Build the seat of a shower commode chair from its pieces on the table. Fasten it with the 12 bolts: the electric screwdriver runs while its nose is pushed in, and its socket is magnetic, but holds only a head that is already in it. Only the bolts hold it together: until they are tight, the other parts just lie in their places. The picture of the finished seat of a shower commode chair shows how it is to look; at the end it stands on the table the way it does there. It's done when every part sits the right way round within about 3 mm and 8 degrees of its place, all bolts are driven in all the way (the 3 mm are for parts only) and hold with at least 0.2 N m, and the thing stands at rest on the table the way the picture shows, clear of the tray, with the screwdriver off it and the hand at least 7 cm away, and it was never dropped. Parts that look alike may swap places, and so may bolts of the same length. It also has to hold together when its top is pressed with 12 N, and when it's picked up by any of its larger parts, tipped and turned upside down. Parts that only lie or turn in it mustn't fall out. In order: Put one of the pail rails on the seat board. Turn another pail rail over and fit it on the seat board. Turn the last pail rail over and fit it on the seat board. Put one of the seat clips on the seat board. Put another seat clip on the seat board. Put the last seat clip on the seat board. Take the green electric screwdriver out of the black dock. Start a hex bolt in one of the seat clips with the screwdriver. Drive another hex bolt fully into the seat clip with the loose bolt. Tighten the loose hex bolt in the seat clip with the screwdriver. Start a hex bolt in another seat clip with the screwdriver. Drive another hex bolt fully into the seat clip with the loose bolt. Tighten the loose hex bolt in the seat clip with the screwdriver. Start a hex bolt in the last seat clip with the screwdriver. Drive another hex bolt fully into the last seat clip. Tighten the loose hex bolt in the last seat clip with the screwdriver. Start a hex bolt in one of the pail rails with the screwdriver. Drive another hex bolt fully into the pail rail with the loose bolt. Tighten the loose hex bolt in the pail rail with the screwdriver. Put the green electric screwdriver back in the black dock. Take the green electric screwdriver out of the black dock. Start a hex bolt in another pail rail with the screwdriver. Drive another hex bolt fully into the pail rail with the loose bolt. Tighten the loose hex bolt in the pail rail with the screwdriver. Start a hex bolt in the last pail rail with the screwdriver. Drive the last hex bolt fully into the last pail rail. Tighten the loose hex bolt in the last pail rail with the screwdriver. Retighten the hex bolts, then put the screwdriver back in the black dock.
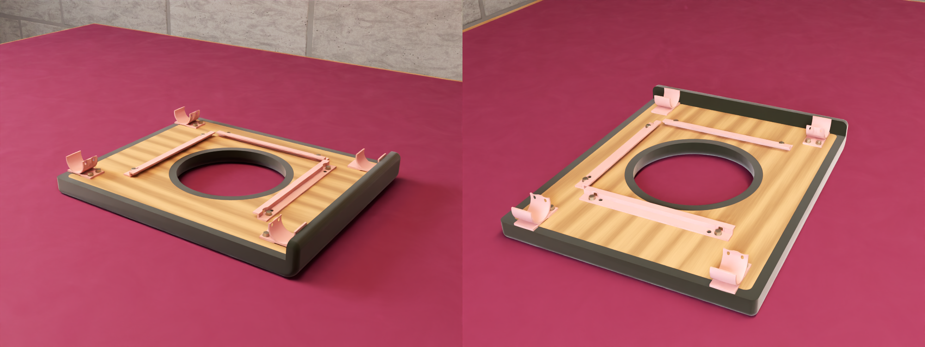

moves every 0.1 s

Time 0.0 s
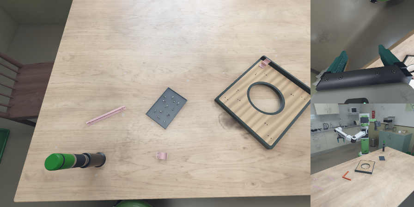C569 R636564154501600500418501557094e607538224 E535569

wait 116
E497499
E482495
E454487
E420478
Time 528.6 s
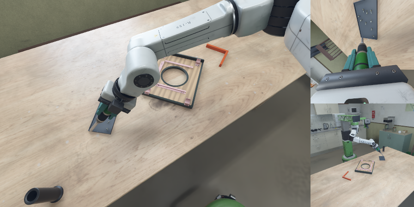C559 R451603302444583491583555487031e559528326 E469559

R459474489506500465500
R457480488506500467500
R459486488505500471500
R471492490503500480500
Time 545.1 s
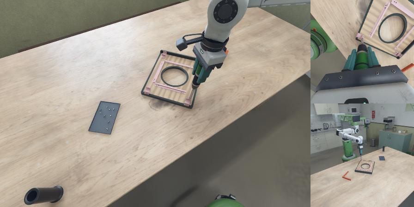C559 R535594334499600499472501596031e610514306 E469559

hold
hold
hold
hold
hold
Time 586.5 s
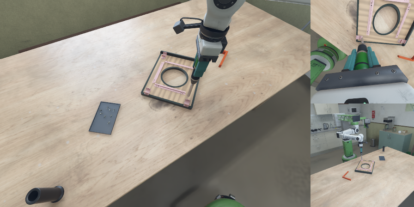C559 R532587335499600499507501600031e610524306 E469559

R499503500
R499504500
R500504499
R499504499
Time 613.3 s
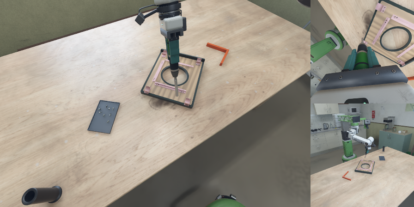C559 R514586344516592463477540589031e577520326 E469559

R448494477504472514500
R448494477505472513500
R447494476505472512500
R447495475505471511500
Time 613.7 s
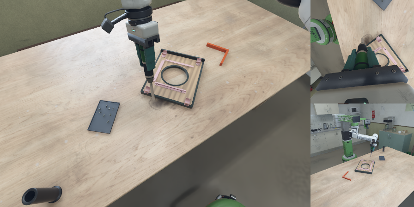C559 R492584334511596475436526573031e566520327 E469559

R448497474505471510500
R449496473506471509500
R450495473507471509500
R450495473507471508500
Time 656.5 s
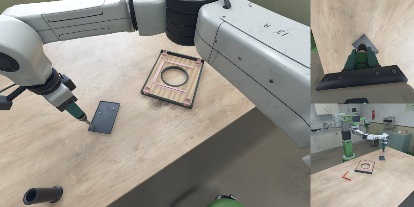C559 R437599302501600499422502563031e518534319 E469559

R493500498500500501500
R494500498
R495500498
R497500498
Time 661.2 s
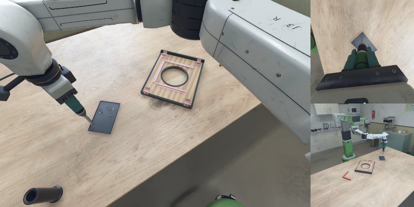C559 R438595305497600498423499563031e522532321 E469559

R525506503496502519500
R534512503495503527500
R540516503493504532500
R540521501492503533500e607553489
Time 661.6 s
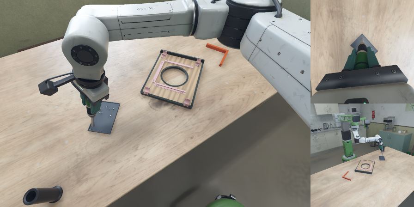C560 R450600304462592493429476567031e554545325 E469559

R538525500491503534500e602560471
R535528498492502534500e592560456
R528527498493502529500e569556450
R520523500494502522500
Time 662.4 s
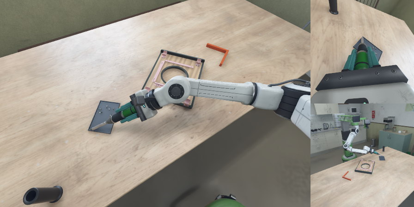C559 R468617306416552486457451576031e599581298 E469559

R499501499
R498500499
R497499498
R496499498
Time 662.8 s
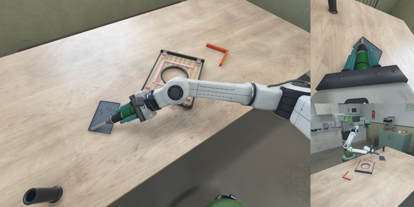C559 R468617306415551486458450576031e598581299 E469559

R496499498498499499500
R496500498497500499500
R497501498491504498500
R498500498485508498500
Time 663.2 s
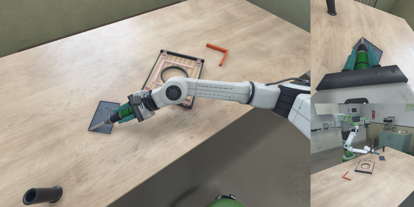C560 R465617305416552486459455579030e596581299 E469559

R498500498477512497500
R498500498471516495500
R498500498468518495500
R498500497467519495500
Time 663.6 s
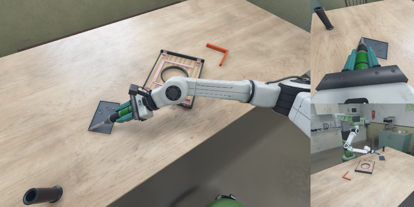C559 R466617306415552487479491597031e597580301 E469559

R498500497466519495500
R498500498466519495500
R498500498466519495500e498502499
R498500498467519495500
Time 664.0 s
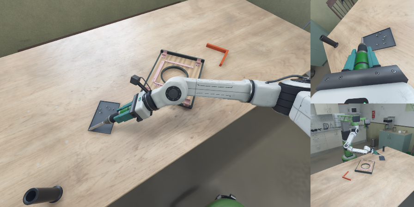C559 R466617306415551487509538592031e597579301 E469559

R499500498467519494500
R499500498467519494500
R498501498467519495500
R499501498467519495500
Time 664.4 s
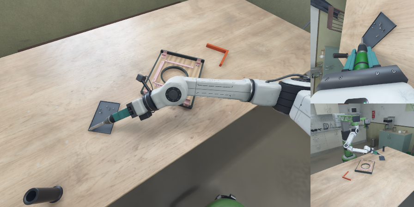C559 R466617306415551488536573559031e597579301 E469559

R499500498466519495500
R499500499467519494500
R498499499469518495500
R498499499472516495500
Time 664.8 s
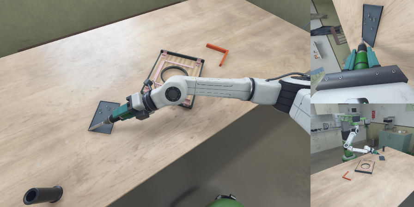C559 R466617306415552488551585508031e597578302 E469559

R498498499479512497500e497503499
R499498499486507498500
R500496499493503499500
R502493499497501499500
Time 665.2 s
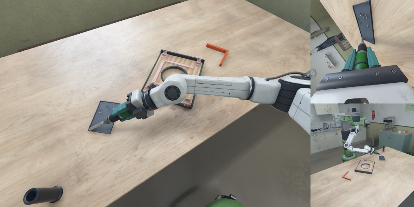C559 R466617306416553488554582484031e597578303 E469559

R499486497500500493500
R493479496502499486500
R481472493504499477500
R471468490505500471500
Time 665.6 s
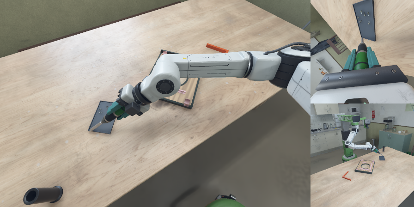C559 R463609305429569488570570486031e586560317 E469559

R463468489506500467500
R459472490506501467500e391443519
R457478490506501467500
R502500500500500501500
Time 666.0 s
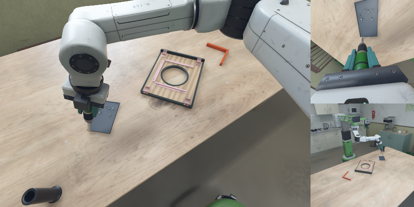C559 R447597300471596496595529489031e542534327 E469559

hold
hold
hold
hold
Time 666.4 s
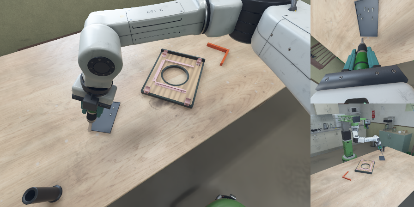C559 R452599301459591494591541489031e555539327 E469559

hold
hold
hold
hold
hold
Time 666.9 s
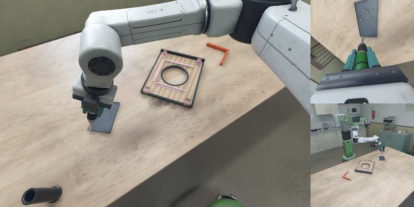C559 R452599301458591494591541489031e555539327 E469559

hold
R500498500500500501500
hold
hold
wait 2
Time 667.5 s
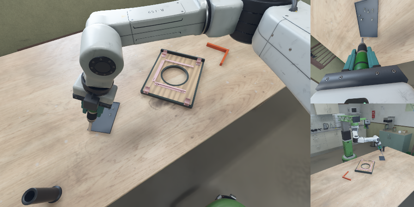C559 R452598302458590494590541489031e555539327 E469559

hold
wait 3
R501499500
hold
hold
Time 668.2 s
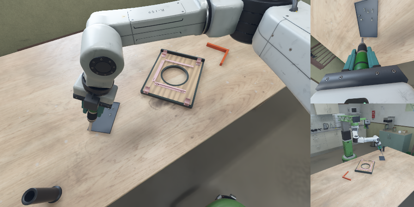C559 R452599302458590494590541489031e555539327 E469559

hold
hold
hold
hold
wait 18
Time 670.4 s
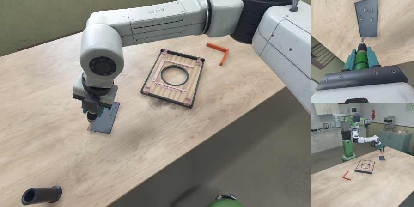C559 R452599302458590494590541489031e555539327 E469559

hold
hold
hold
hold
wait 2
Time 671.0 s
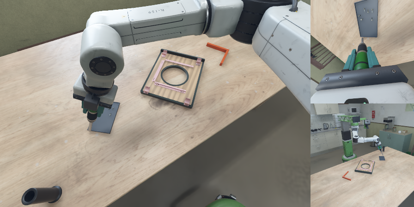C559 R452599302458590494590541489031e555539327 E469559

hold
hold
hold
hold
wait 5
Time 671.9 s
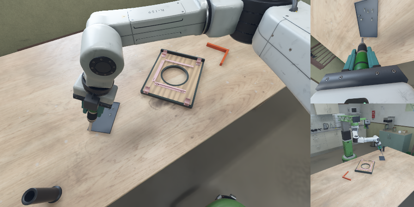C559 R452599302458590494590541489031e555539327 E469559

hold
hold
hold
hold
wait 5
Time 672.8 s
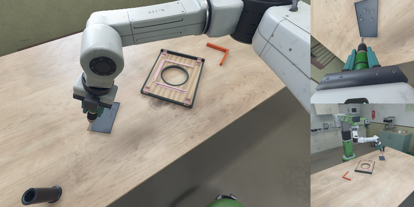C559 R452599302458590494590541489031e555539327 E469559

hold
hold
hold
hold
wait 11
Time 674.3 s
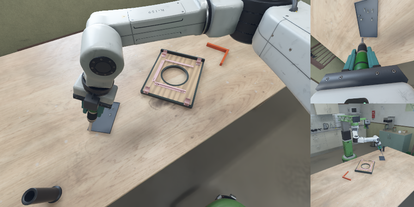C559 R452599302458590494590541489031e555539327 E469559

hold
hold
hold
hold
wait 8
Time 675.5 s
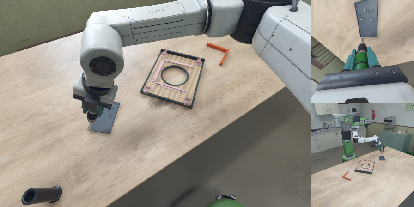C559 R452599302458590494590541489031e555539327 E469559

hold
hold
hold
hold
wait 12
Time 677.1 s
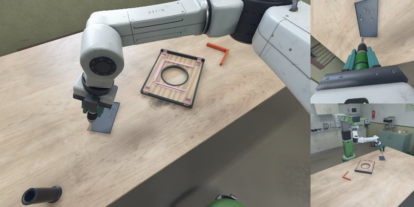C559 R452599302458590494590541489031e555539327 E469559

hold
hold
hold
hold
hold
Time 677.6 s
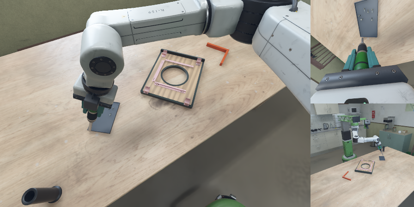C559 R452599302458590494590541489031e555539327 E469559

hold
hold
hold
hold
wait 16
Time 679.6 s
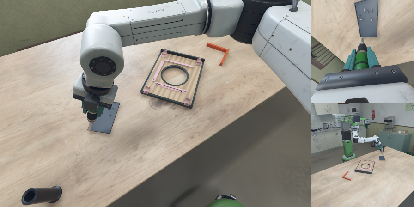C559 R452599302458590494590541489031e555539327 E469559

hold
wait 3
R499499500
R494497499500500496500
R488493497501500490500
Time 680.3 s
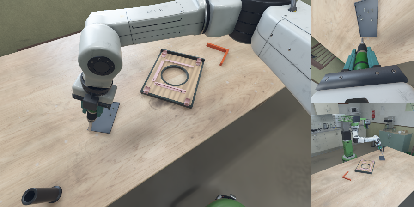C559 R451598302460591494591539489031e553538327 E469559

R475489495503500481500
R464487493505501474500
R465488491505501475500
R476491493504500483500
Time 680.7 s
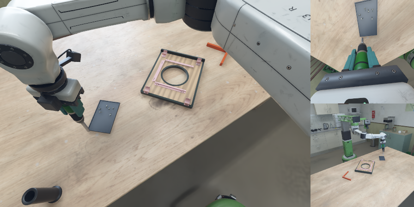C559 R439594299492600499599508490031e522527321 E469559

R488495497502500491500
hold
hold
hold
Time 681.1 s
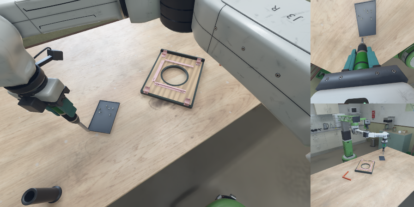C559 R435593298500600501599500490031e514526318 E469559

R500499499
hold
hold
hold
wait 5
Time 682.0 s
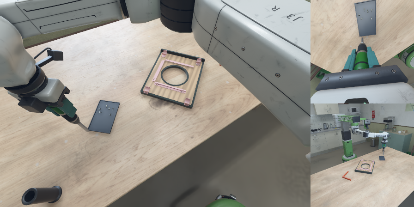C559 R435593298499600501599501490031e514526318 E469559

hold
hold
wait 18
R500497500
R500493500
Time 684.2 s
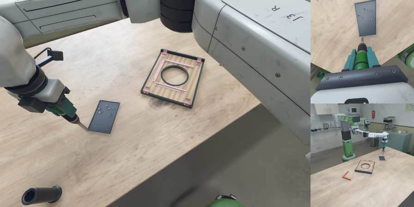C559 R435593298500600501599501490031e514525318 E469559

R500486501
R502477501
R506473504
R513478511500501500500
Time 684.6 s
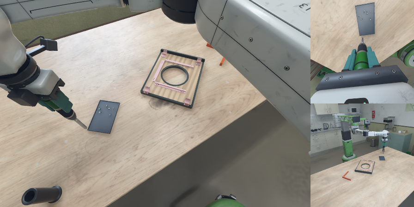C559 R436585299499600501599501490031e516521318 E469559

R523486521
R533492530500502500500
R540496537500503500500
R542499541
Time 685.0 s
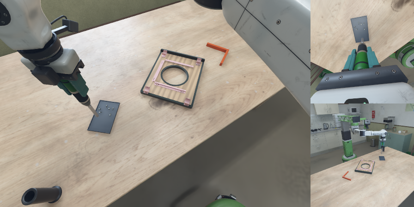C559 R449581311499600501599501487031e530518324 E469559

R543500542500502499500
R543500541500503499500
R543499541500503500500
R543498540500502500500
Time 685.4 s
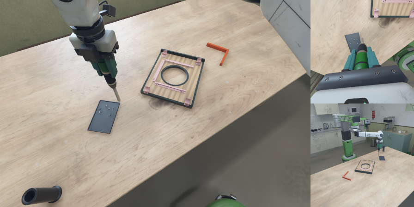C559 R467582328499600501599501483031e549518327 E469559

R542498540500502500500
R541497540500503500500
R539496538
R534497534500502499500
